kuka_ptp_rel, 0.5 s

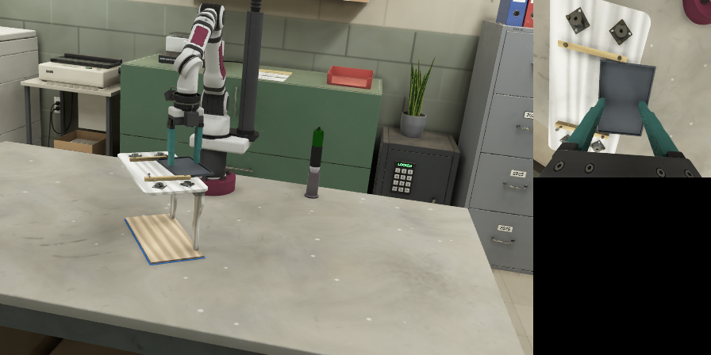R joints -5 21 96 -20 74 -60, 396 34 213, 0 0 -100, -69 72 0, 61. Camera 1778 473 669, -94 -15 -32, -19 98 9

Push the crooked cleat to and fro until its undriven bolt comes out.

PTP_REL {A1 0.06, A2 -0.75, A3 -1.02, A4 -0.78, A5 2.12, A6 -35.33}
GRIP(20.6)
